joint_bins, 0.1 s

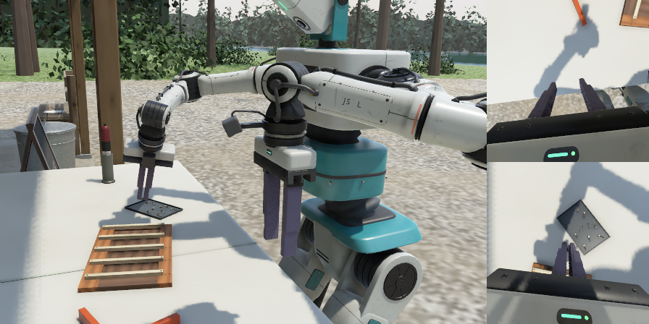R joints 81 41 -93 103 66 -100 -15, 470 -266 834, 9 -36 -93, -97 18 -16, 6. L joints 77 78 -67 127 94 -100 49, 340 330 938, 0 0 -100, 0 -100 0, 56. Torso joints 330. Base. Camera 656 948 1257, -36 -90 -26, -93 37 2

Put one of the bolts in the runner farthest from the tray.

125 126 134 133 128 135 141 0 128 128 128 128 128 128 128 111 128 128 128 128
